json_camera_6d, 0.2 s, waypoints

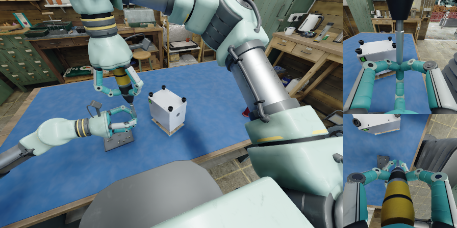R -136 -63 355, 3 70 72, 5 72 -70, 31, tips 0 -30 135, 21 9 133, -17 7 131. L -132 19 453, 90 -15 41, 43 21 -88, 0, tips 0 8 133, 7 -4 133, -6 -4 132. Base. Head -19 47. Camera 569, 0 -68 -73
{"right": {"position": [-0.136, -0.063, 0.355], "rotation": [0.998, -0.058, 0.018, 0.055, 0.716, -0.696], "gripper": 0.031, "thumb": [0.000, -0.030, 0.135], "index": [0.021, 0.009, 0.133], "middle": [-0.017, 0.007, 0.131]}, "left": {"position": [-0.132, 0.019, 0.453], "rotation": [-0.049, -0.965, -0.259, 0.432, 0.213, -0.876], "gripper": 0.000, "thumb": [0.000, 0.008, 0.133], "index": [0.007, -0.004, 0.133], "middle": [-0.006, -0.004, 0.132]}, "base": [0.000, 0.000, 0.000], "head": [-0.328, 0.814]}

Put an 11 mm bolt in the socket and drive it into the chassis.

{"right": {"position": [-0.135, -0.064, 0.353], "rotation": [0.988, -0.129, 0.082, 0.150, 0.708, -0.690], "gripper": 0.016, "thumb": [0.000, -0.014, 0.127], "index": [0.002, -0.004, 0.118], "middle": [-0.001, -0.004, 0.118]}, "left": {"position": [-0.133, 0.019, 0.452], "rotation": [-0.048, -0.965, -0.258, 0.432, 0.213, -0.876], "gripper": 0.000, "thumb": [0.000, 0.004, 0.130], "index": [0.001, 0.001, 0.128], "middle": [-0.001, -0.001, 0.129]}, "base": [0.000, 0.000, 0.000], "head": [-0.325, 0.814]}
